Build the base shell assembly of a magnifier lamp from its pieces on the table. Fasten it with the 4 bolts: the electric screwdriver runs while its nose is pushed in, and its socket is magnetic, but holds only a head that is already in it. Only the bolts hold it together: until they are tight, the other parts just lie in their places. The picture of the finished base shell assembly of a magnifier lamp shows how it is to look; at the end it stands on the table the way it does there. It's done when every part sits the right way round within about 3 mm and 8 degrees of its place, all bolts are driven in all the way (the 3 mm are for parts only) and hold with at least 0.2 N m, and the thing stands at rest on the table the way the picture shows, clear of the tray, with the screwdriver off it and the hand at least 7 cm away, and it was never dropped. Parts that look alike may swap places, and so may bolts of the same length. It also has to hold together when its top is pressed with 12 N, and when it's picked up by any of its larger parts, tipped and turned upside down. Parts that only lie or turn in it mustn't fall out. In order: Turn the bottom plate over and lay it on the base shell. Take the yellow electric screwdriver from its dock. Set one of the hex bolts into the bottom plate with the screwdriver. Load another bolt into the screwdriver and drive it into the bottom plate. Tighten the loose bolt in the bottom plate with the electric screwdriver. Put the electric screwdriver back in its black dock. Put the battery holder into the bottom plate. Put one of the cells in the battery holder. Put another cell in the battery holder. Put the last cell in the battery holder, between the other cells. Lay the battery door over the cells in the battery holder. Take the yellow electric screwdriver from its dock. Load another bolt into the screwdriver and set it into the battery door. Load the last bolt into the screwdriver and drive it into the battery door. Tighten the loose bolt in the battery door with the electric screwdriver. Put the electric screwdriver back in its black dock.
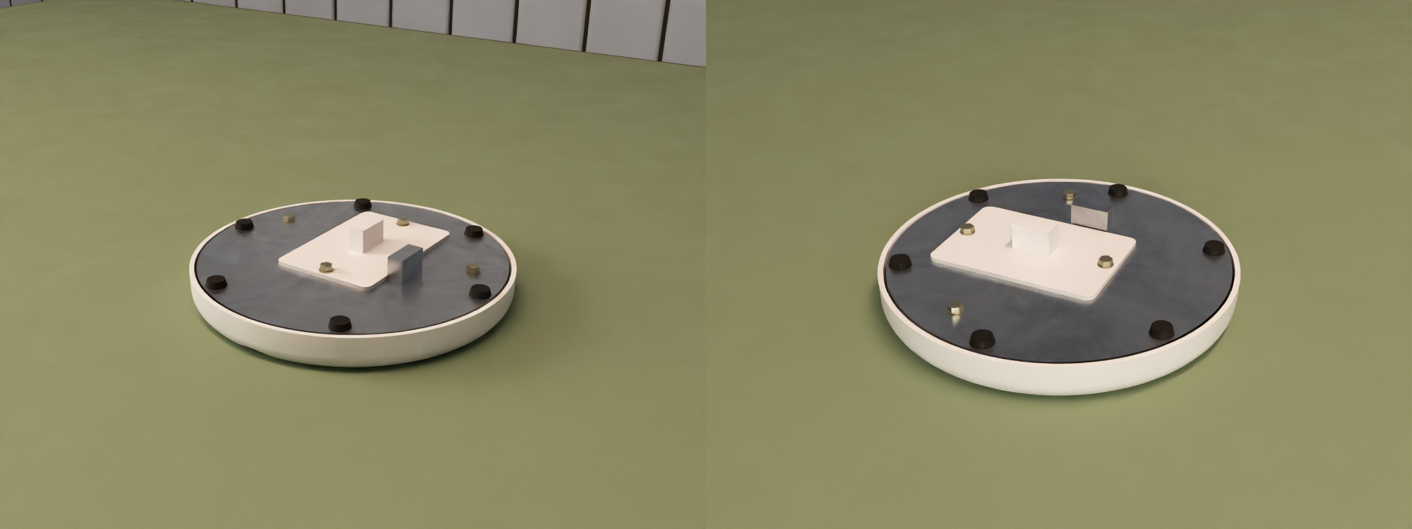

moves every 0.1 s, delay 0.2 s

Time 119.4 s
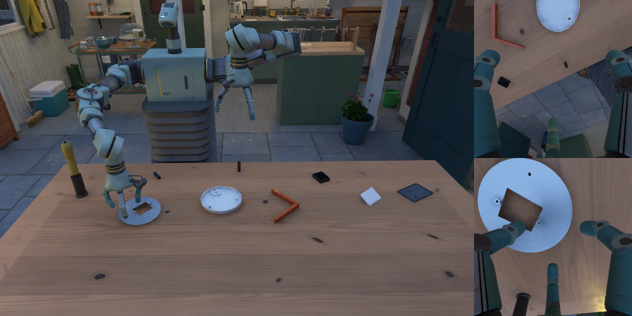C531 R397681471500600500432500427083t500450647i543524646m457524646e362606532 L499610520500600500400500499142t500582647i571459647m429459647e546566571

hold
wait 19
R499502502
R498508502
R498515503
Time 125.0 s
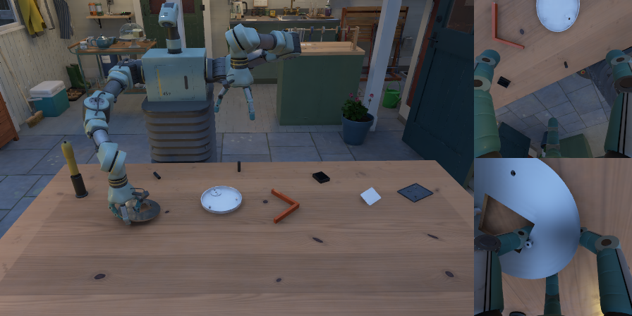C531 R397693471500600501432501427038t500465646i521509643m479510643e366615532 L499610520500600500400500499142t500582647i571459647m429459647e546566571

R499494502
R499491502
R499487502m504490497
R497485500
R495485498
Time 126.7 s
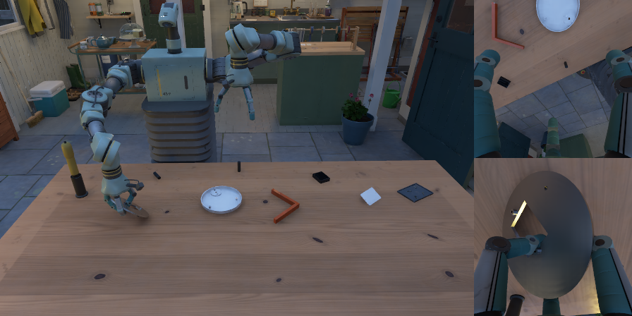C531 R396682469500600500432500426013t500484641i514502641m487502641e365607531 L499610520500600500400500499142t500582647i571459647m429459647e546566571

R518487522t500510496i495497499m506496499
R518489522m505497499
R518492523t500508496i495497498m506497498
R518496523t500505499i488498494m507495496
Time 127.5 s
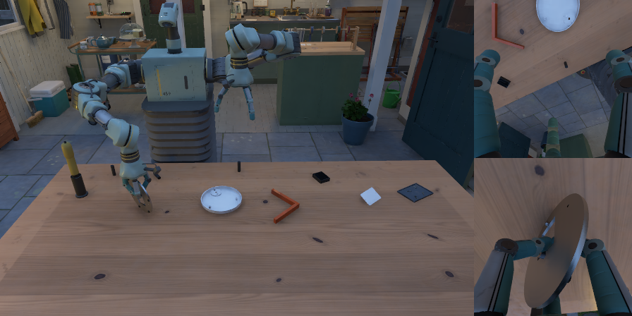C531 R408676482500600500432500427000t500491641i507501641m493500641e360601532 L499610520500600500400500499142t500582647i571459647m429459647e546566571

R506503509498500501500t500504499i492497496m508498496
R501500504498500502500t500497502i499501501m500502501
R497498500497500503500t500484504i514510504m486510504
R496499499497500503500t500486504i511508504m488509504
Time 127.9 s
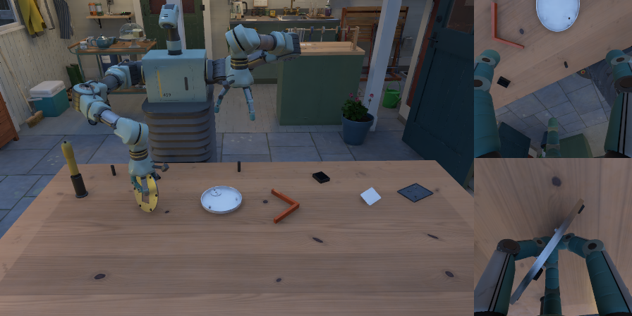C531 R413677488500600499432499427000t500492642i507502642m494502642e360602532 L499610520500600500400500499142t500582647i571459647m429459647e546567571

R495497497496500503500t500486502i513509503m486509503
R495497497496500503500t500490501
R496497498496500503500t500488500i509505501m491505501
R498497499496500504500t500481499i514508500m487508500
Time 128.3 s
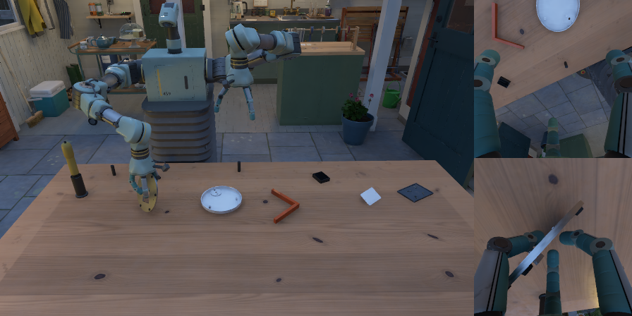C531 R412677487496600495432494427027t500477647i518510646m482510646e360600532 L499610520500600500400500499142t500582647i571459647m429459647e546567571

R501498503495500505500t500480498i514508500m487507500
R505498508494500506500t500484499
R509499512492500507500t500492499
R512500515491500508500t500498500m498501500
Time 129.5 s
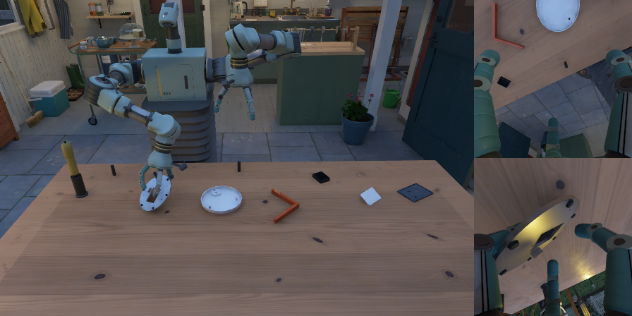C531 R419679495472591470438459433068t500456647i536521647m465520646e374596531 L499610520500600500400500499142t500582647i571459647m429459647e546566571

R511511515494500505500
R510512514
R509511514
R510510513500500500500
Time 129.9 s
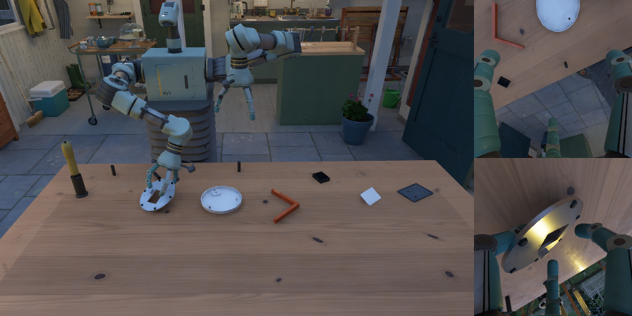C531 R423682499464585462442448438066t500460647i536521647m465520646e385597532 L499610520500600500400500499142t500582647i571459647m429459647e546566571

R510506514
R511503513
R511500514
R511499513t500501499
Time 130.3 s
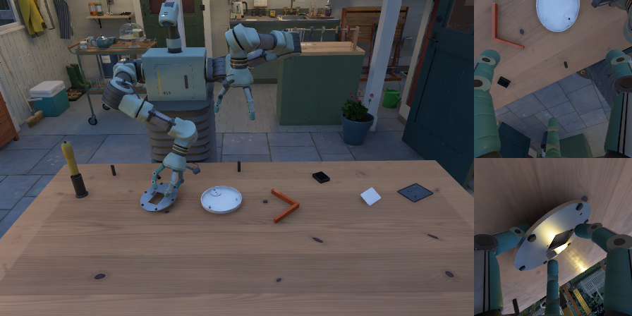C531 R427686503463584460443446439066t500459647i536521647m465520646e389600533 L499610520500600500400500499142t500582647i571459647m429459647e546566571

R511498513
R511497513
R510495513
R510493513t500499500
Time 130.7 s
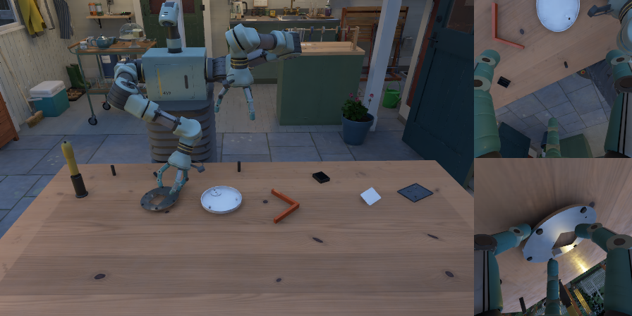C531 R431687507463584460443446439066t500459647i536521647m465520646e393600533 L499610520500600500400500499142t500582647i571459647m429459647e546566571

R509487512502500499500
R508481511504500496500
R505478508510500490500
R502478504517500484500
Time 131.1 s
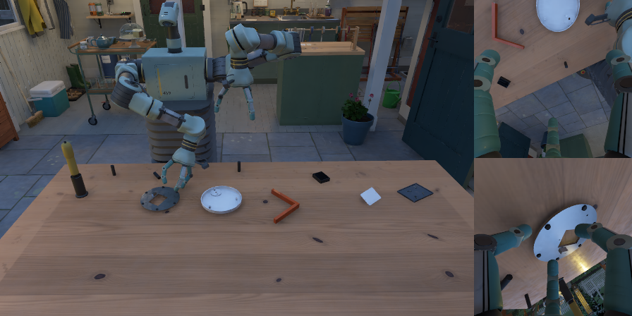C531 R435685511463584461443446438066t500459646i536521647m465520646e396599534 L499610520500600500400500499142t500582647i571459647m429459647e546566571

R498480501524500478500
R496481499527500475500e438516492
R496485498524500477500 Le498502498
R497488498519500482500
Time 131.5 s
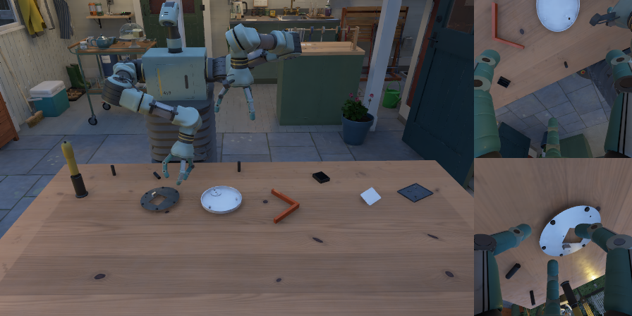C531 R437679514476594475436466431066t500459646i536521647m465520646e385597532 L499610520500600500400500499142t500582647i571459647m429459647e546566571

R498494500511500489500
hold
R499497501502500498500
hold
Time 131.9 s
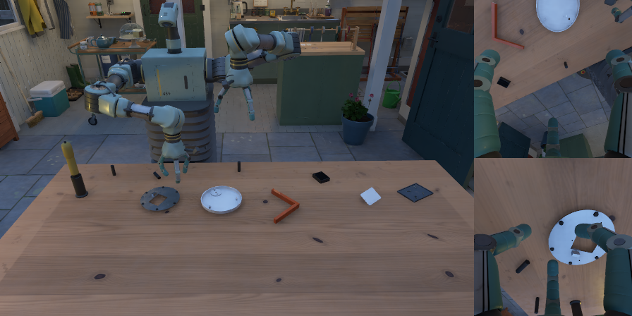C531 R436675513499600499432498427066t500459646i536521647m465520646e370603531 L499610520500600500400500499142t500582647i571459647m429459647e546567571

hold
R499499501
hold
hold
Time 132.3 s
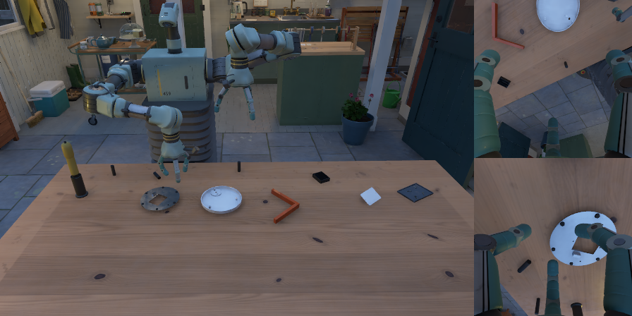C531 R436674513500600500432501427066t500459646i536521647m465520646e369603531 L499610520500600500400500499142t500582647i571459647m429459647e546567571

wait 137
Rt500499501m499501501
Rt500491503i508504502m492505502
Rt500480504i520511503m480512503
Rt500468501i529517501m471517500
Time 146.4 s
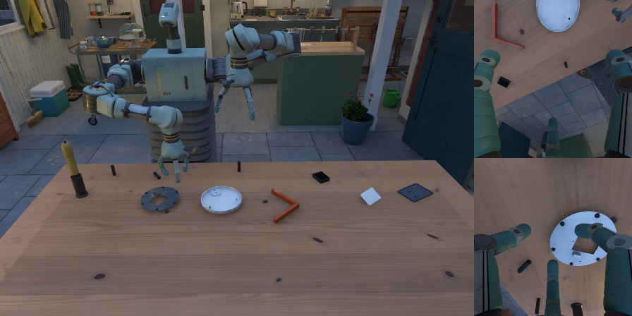C531 R436675513500600500432500427068t500458647i536521647m464521647e369603531 L499610520500600500400500499142t500582647i571459647m429459647e546567571

Rt500471498i527516498m473516498
hold
Rt500489497
hold
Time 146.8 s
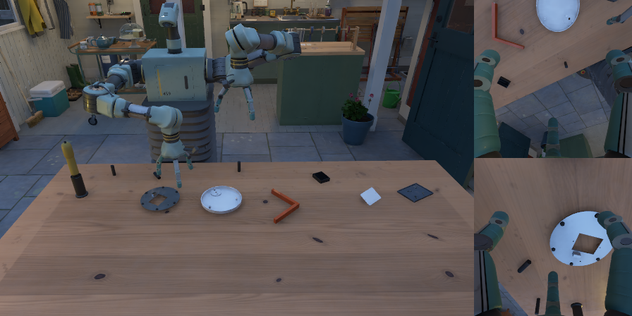C531 R436675513500600500432500427136t500424648i566538648m434538648e369603531 L499610520500600500400500499142t500582647i571459647m429459647e546567571

Rt500497499
Rt500501500
Rt500501500
hold
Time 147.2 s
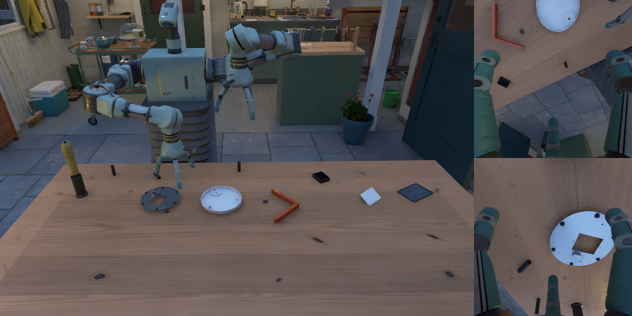C531 R436675513500600500432500427142t500417646i570541647m430541647e369603531 L499610520500600500400500499142t500582647i571459647m429459647e546567571

R499499501500501500500
R498499501500505500500
R497500500500512500500t500504500i497498499m503498499
R495500499500523500500t500507502i492495503m508495503
R493501498499535500500t500517504i480488505m520488505
R491502498499546500500t500528504i465479504m535479504
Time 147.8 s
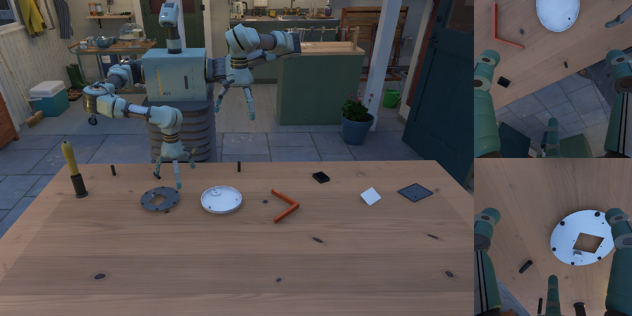C531 R436675513500600501428500430142t500419646i569540647m431540647e369603531 L499610520500600500400500499142t500582647i571459647m429459647e546567571

R489503498500554500500t500527502i465480501m535480501
R489503497500558500500t500526499i466481495m534481495
R489503497500560500500t500516496i482490493m518490493
R489503497500560500500t500484496i525515496m474515496
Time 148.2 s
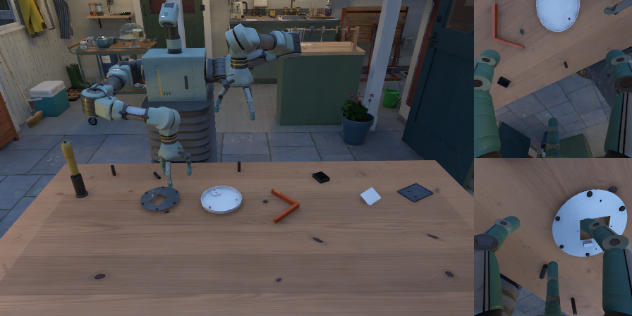C531 R434676513500600500405500470078t500446651i538522652m462522652e367606531 L499610520500600500400500499142t500582647i571459647m429459647e546567571

R488503497500561500500t500482497i528516499m471516499
R488504496500561500500
R488504497500561500500t500502499i505502498m496502498e492521503
R488504496499560500500
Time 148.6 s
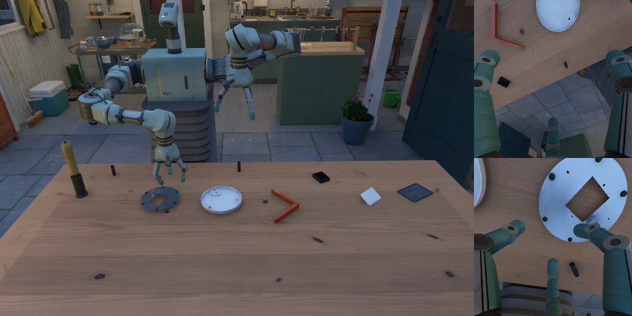C531 R430677511501600500407500537085t500445647i542524648m458524648e363611532 L499610520500600500400500499142t500582647i571459647m429459647e546567571

R488503497499560500500t500506500i496498499m504498499
R489503497500559500500t500506500i495498500m505498500
R490502497500559500500t500505500i495498500m505498500
R489503497500559500500t500505500i495497500m505497500
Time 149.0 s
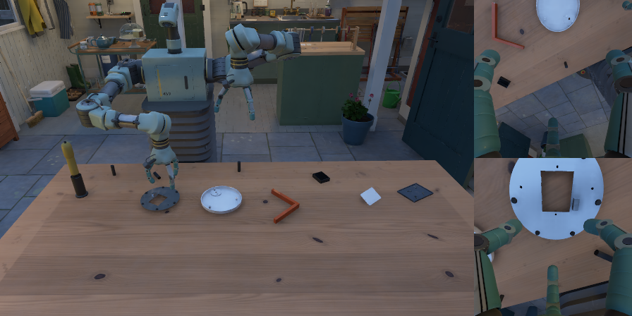C531 R427679510501600500453500588091t500447646i546526646m454526646e360617533 L499610520500600500400500499142t500582647i571459647m429459647e546567571

R489503497500559500500t500509496i491495496m508495496e496521505
R489503497500560500500t500505500i494496500m506496500e496517505
R489503497500560500500t500516497i481489496m519489496
R489503496500561500500t500524493i472484489m529484489e496505502
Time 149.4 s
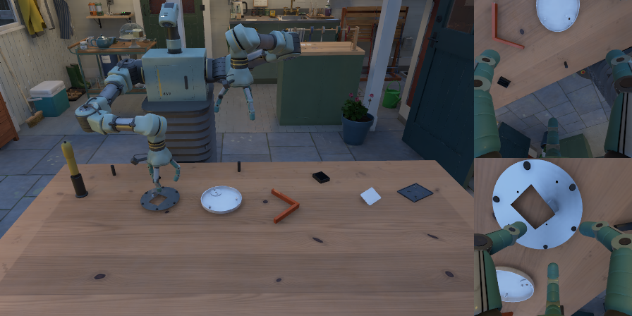C531 R424680508501600500519500598076t500454646i540523645m460523646e358623534 L499610520500600500400500499142t500582647i571459647m429459647e546567571

R489504497500561500500t500523491i473484487m528484487e495503501
R490503496500561500500t500519490i478487485m522487485e495501501
R489503497500560500500t500489501i508504496m492504496
R489503497500560500500t500493497e495505502
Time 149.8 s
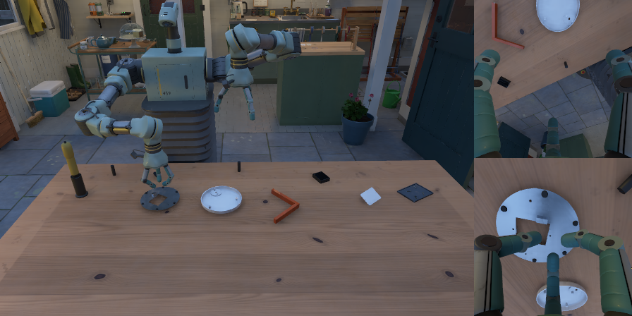C531 R421681507501600500578500563019t500478639i513508636m487508637e356626535 L499610520500600500400500499142t500582647i571459647m429459647e546567571

R489504498500558500500t500483499i509506502m491506502
R490503497500553500500t500500495i502502501m498502501e496505502
R492501498500545500500t500505497
R494500498500533500500t500508498
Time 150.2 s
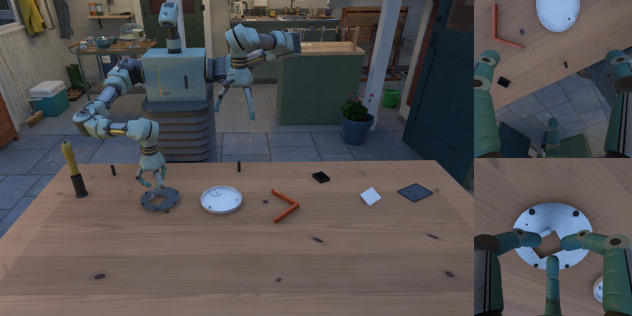C531 R417683505500600500600500499030t500473635i518510632m482510632e353628536 L499610520500600500400500499142t500582647i571459647m429459647e546567571

R496500500500521500500t500506499
R497500500500511500500i498498498m503498498
Rt500504498i493496496m507496496
R499499501t500501500i500500501m499500500
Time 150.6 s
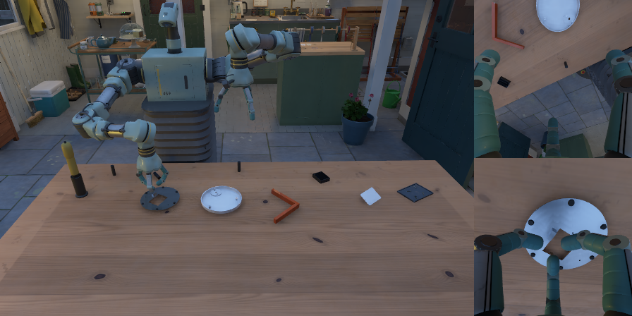C531 R415684504500600500590500456025t500478632i517510632m483510633e352630537 L499610520500600500400500499142t500582647i571459647m429459647e546567571

hold
Ri504502502m496502502
hold
hold
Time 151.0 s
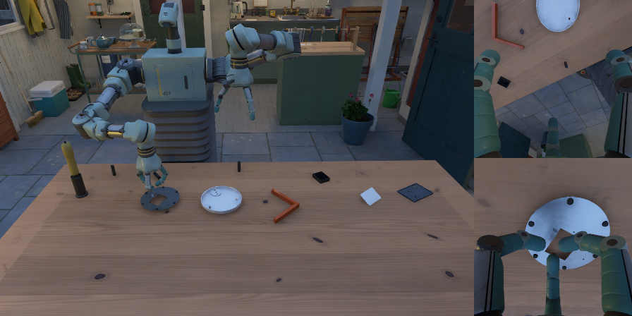C531 R415684504500600500588500453021t500481632i515509632m484509631e352630537 L499610520500600500400500499142t500582647i571459647m429459647e546567571

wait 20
R499503501
R499507501
R499515502
R498519501
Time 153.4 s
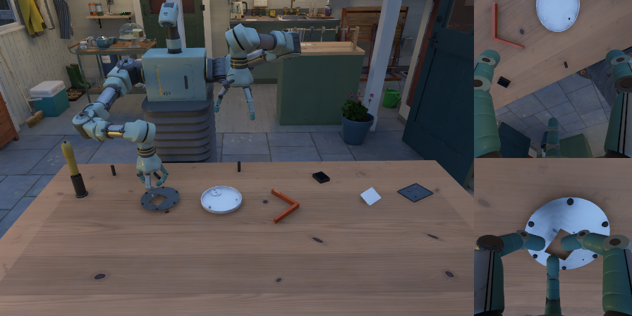C531 R415684504500600500588500453024t500480632i517510632m483510632e352630537 L499610520500600500400500499142t500582647i571459647m429459647e546567571

R498520502
R499517501
R499511501
R500508501
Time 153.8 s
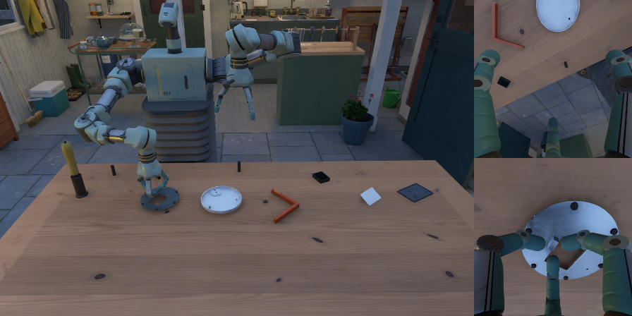C531 R415691504500600500588500453024t500480632i517510632m483510632e353634538 L499610520500600500400500499142t500582647i571459647m429459647e546567571

hold
hold
hold
hold
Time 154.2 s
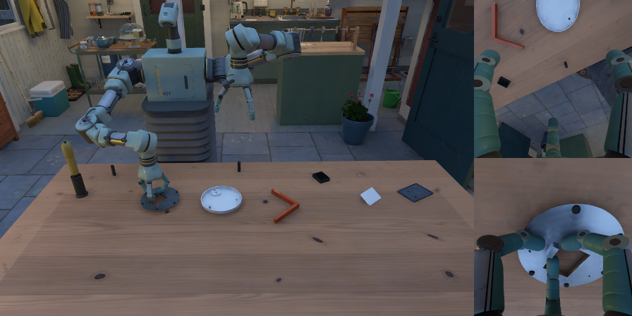C531 R415694504500600500588500453024t500480632i517510632m483510632e353636539 L499610520500600500400500499142t500582647i571459647m429459647e546567571

hold
hold
hold
hold
R498498501
R497498501
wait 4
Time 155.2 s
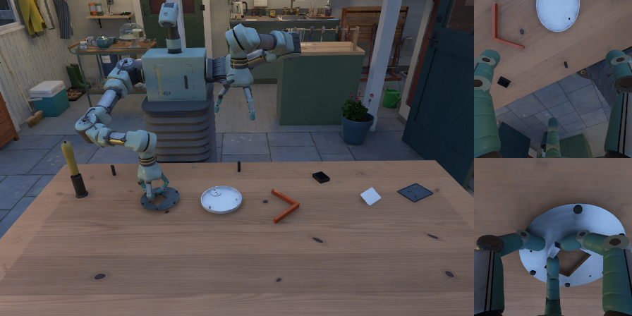C531 R414694504500600500588500453024t500480632i517510632m483510632e353636539 L499610520500600500400500499142t500582647i571459647m429459647e546567571

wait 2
Rt500503500i497499500m502499500
Rt500505500i496498500m504498500
Ri496498500
Rt500504500i496498500m500500501
Rt500504500i501500500m499501500
Ri501500500
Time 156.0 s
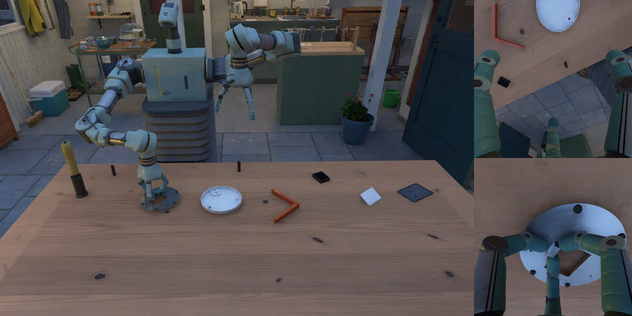C531 R414694504500600500588500453017t500485632i515508633m485509633e353636539 L499610520500600500400500499142t500582647i571459647m429459647e546567571

Rt500504500
Rt500504501
Rt500504501
Rt500504500
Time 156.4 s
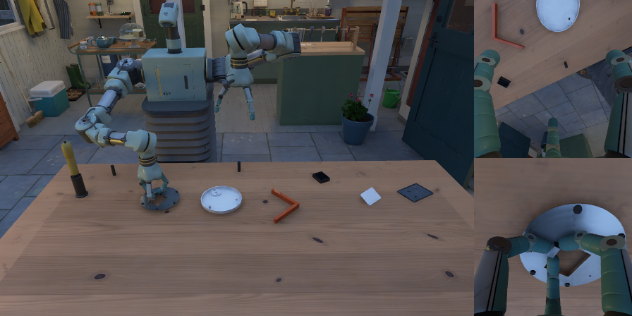C531 R415694504500600500588500453015t500489632i515508633m484510633e353636539 L499610520500600500400500499142t500582647i571459647m429459647e546567571

Rt500501498i497499498m503498498
Rt500502497i494497496m505497497
Rt500503496i492496495m507496496
Ri493496496
Rt500503498i494497497m505497497
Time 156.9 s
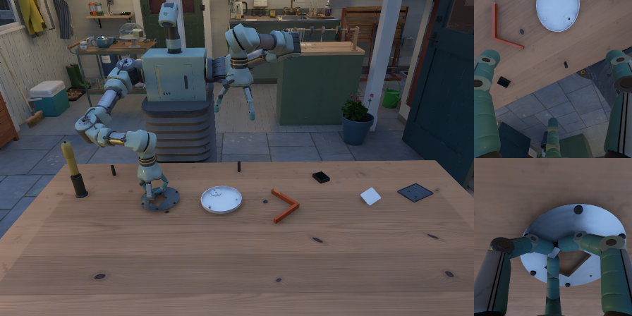C531 R414694504500600500588500453012t500492632i514508632m485509632e353636539 L499610520500600500400500499142t500582647i571459647m429459647e546567571

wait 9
Rt500506496i491495494m509495494
Rt500511491i483491486m517490487
Rt500516487i477487479m523487480
Rt500516487
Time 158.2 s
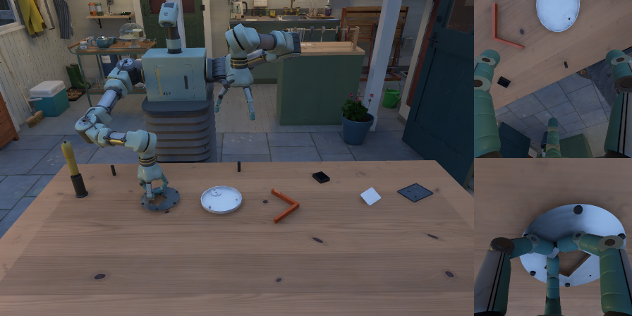C531 R415694504500600500588500453010t500492632i514507632m485508632e353636539 L499610520500600500400500499142t500582647i571459647m429459647e546567571

hold
hold
hold
hold
hold
hold
hold
hold
hold
hold
Ri477487478m522487479
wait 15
R499497500
R499495501
R499491501
R499487501t500515488i477486478
R499482500
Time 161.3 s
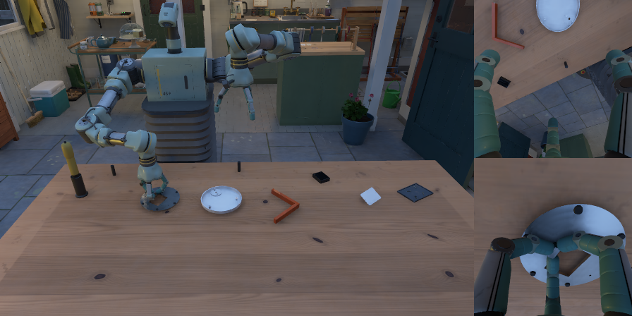C531 R415693504500600500588500453010t500493631i514507632m486508632e353636539 L499610520500600500400500499142t500582647i571459647m429459647e546567571

R500480500
R500479501
R500483501
hold
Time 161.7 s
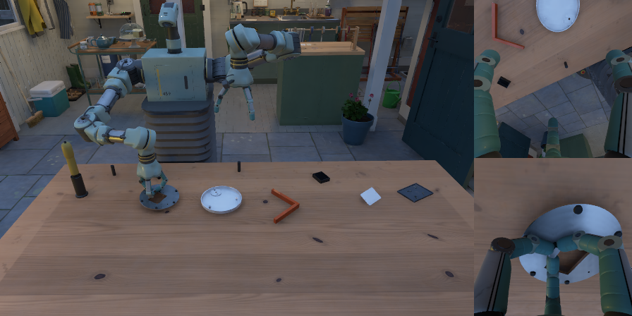C531 R414690504500600500588500453010t500493631i514507632m486508632e352634538 L499610520500600500400500499142t500582647i571459647m429459647e546567571

Ri477486477
hold
R499497501499500499500
hold
hold
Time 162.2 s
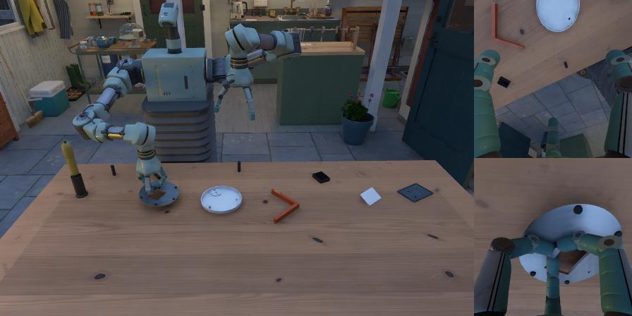C531 R415686504500600500588500453010t500493631i514507632m486508632e352631538 L499610520500600500400500499142t500582647i571459647m429459647e546567571

hold
hold
hold
Rm523486478
hold
hold
hold
hold
Rt500515488i477486476
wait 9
Rt500515489
hold
hold
hold
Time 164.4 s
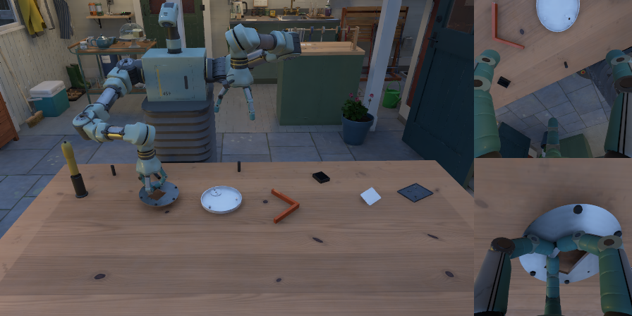C531 R415686504500600500588500453010t500493632i514507632m486508632e352632538 L499610520500600500400500499142t500582647i571459647m429459647e546567571

Rt500515488
hold
hold
hold
hold
hold
hold
hold
hold
hold
Rt500515489
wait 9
R499496501
R499493501
R499489501
R499483501
R499478501
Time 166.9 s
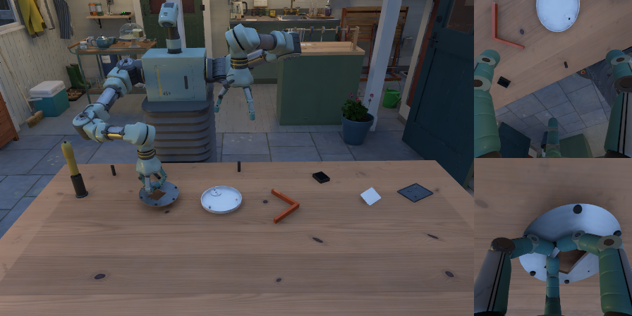C531 R414686504500600500588500453010t500492632i514506632m486508632e352631538 L499610520500600500400500499142t500582647i571459647m429459647e546567571

R499477501
R499479502
R499484502m523486477
hold
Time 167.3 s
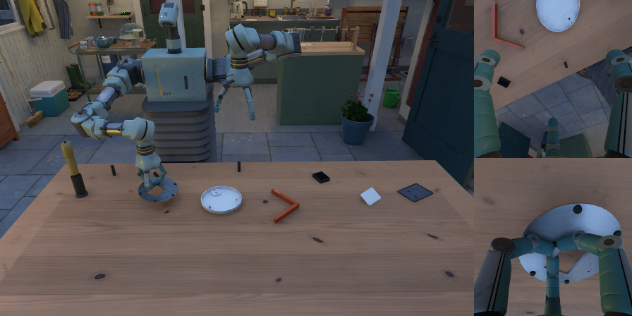C531 R414681504500600500588500453010t500492632i514506632m486508632e352628537 L499610520500600500400500499142t500582647i571459647m429459647e546567571

hold
hold
hold
hold
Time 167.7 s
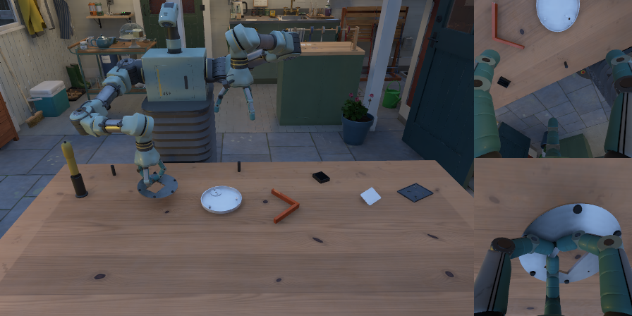C531 R414678504500600500588500453010t500492632i514506632m486508632e351626536 L499610520500600500400500499142t500582647i571459647m429459647e546567571

hold
B500502500
B500510500
B501524500
Ri476487475 B501539499
B502550499
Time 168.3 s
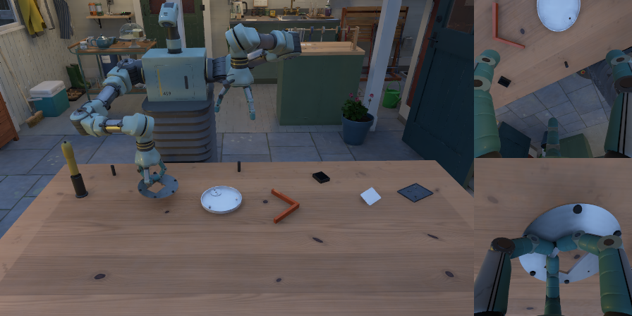C531 R415678504501600500588499453010t500492632i514506632m486508632e353626536 L500610520500600500400500499142t500582647i571459647m429459647e547567571

B502557499
B502557499
B501552499
B501541499
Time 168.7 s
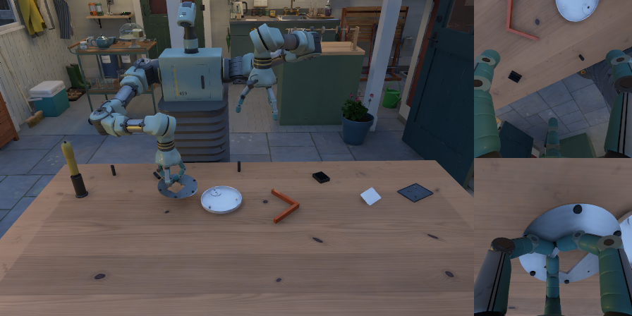C531 R437678504500600500588500453010t500492632i514506632m486508632e371626536 L522610519500600500400500499142t500582647i571459647m429459647e565567570

B501527500
B500512500
hold
Rt500514490
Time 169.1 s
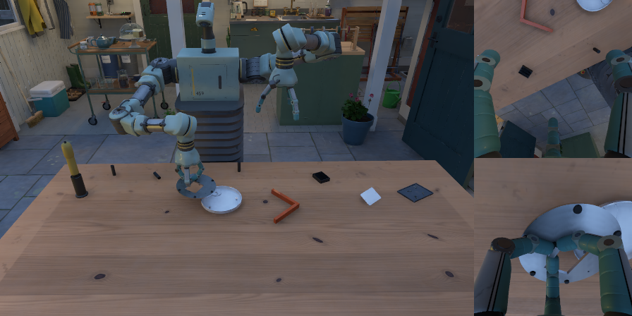C531 R452677503500600500588500452010t500492632i514506632m486508632e387626536 L537610519499600500400499499142t500582647i571459647m429459647e582566569

L499498502
hold
hold
hold
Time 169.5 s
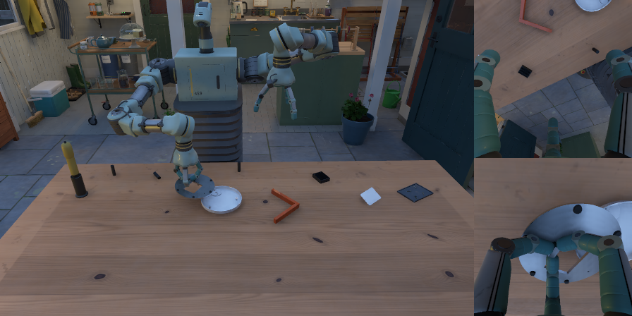C531 R450678503501600500588499452010t500492632i514506632m486508632e388626536 L535610519500600500400500499142t500582647i571459647m429459647e583566569

hold
hold
hold
hold
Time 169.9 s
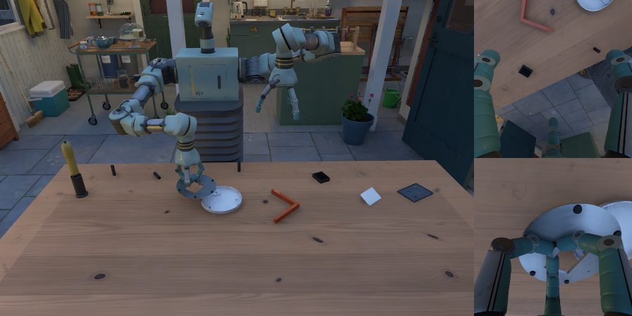C531 R451678503500600500588500452010t500492632i514506632m486508632e388626536 L536610519500600500400500499142t500582647i571459647m429459647e583567570

hold
hold
hold
hold
